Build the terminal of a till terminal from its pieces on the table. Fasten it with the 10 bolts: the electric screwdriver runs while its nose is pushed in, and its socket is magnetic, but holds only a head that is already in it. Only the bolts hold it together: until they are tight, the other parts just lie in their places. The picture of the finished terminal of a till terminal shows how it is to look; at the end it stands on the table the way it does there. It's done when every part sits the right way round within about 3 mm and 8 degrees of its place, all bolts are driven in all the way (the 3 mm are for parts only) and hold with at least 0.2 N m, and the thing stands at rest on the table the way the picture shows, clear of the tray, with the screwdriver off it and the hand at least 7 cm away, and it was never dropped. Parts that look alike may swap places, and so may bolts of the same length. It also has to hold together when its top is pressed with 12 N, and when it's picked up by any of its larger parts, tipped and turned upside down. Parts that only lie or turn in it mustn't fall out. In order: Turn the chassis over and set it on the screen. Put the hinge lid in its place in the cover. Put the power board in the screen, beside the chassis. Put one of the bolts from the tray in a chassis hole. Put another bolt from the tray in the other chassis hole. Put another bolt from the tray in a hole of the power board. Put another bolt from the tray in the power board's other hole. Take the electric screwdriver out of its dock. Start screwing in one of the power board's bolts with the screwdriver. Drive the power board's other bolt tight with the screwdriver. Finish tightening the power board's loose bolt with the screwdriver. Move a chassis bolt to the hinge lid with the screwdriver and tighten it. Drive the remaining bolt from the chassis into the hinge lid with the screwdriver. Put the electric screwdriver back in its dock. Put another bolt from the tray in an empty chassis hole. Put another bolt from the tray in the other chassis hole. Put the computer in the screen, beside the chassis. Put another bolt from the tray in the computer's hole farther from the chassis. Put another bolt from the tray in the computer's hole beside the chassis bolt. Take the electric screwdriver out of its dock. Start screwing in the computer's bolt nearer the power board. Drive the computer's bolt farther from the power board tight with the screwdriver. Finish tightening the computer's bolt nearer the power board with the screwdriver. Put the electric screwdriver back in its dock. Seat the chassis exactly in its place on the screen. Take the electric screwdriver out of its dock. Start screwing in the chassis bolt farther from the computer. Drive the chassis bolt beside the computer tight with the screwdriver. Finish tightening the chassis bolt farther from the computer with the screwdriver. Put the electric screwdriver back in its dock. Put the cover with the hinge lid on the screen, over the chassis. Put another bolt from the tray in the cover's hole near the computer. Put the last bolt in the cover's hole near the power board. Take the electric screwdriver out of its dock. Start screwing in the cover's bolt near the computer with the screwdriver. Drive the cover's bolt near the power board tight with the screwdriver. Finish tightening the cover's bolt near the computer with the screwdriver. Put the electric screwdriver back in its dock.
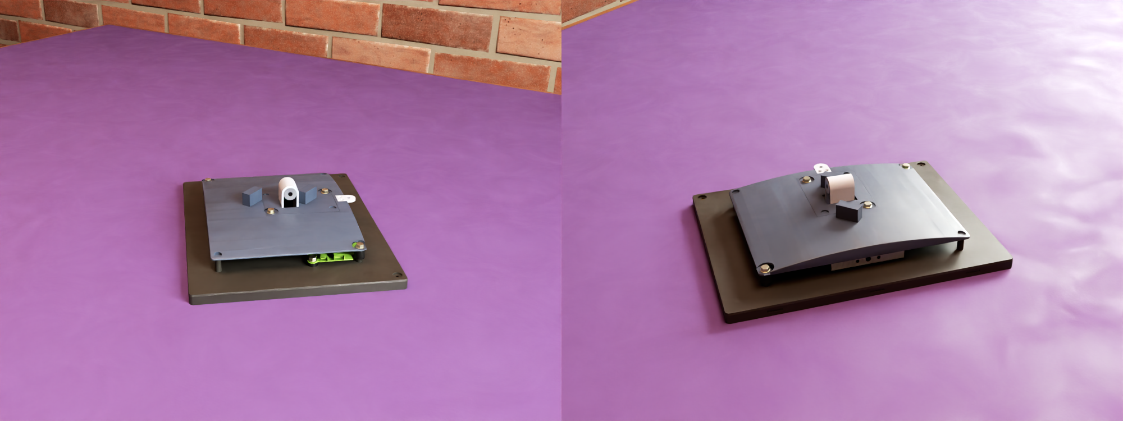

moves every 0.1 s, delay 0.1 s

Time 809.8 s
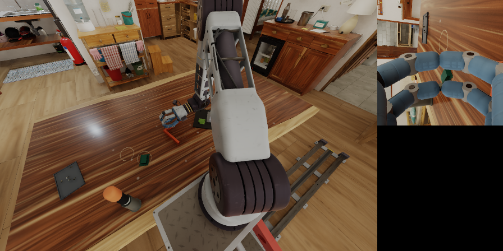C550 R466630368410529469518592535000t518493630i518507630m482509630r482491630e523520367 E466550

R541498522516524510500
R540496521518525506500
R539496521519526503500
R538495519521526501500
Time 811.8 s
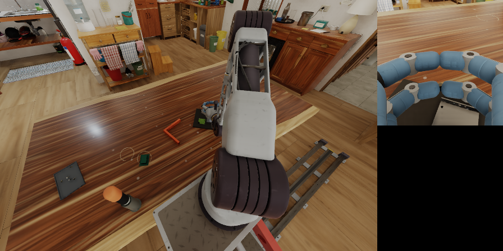C550 R531636410485521597599497516000t518493630i518507630m482509630r482491630e544530371 E466550

R500512500
R500505500
hold
R500500500
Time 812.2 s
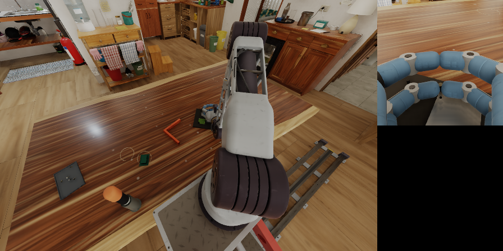C550 R531641410485521597599497516000t518493630i518507630m482509630r482491630e545536373 E466550

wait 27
R499501500501500499500
R499501500501500498500
hold
hold
hold
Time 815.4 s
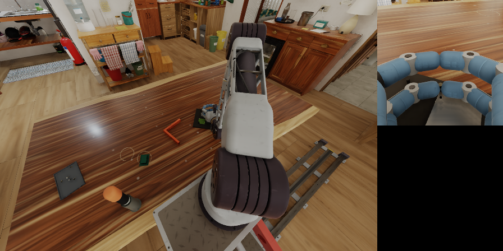C550 R531641410485520597599495516000t518493630i518507630m482509630r482491630e545537374 E466550

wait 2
R500500499
R500502499
R500504500
R500505501
R500504500
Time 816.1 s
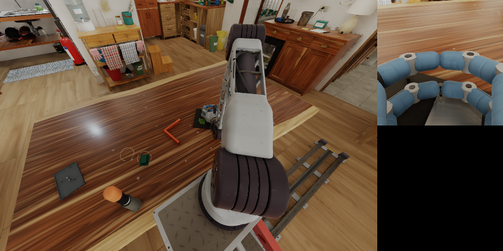C550 R531642410485520597599495516000t518493630i518507630m482509630r482491630e545538374 E466550

hold
hold
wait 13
R500500500499500500500
R500500500498501500500
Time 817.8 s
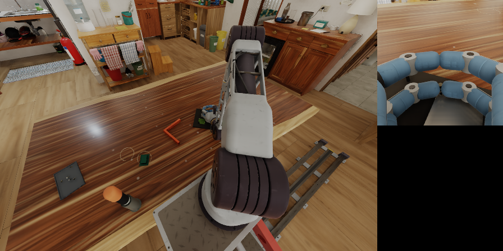C550 R531643410485520597599495516000t518493630i518507630m482509630r482491630e545539374 E466550

hold
hold
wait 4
R500501500
R500502500
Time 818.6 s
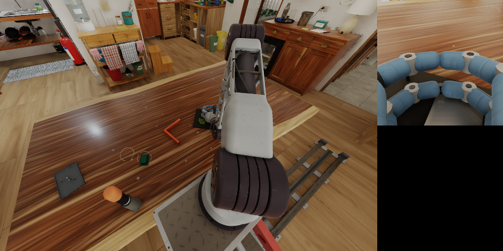C550 R531643410486522597599496515000t518493630i518507630m482509630r482491630e544538374 E466550

hold
hold
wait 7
R500501500
hold
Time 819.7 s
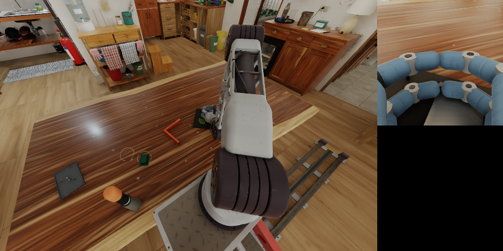C550 R531643410486522597599496515000t518493630i518507630m482509630r482491630e544538374 E466550

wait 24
R500501500
R500502500
hold
hold
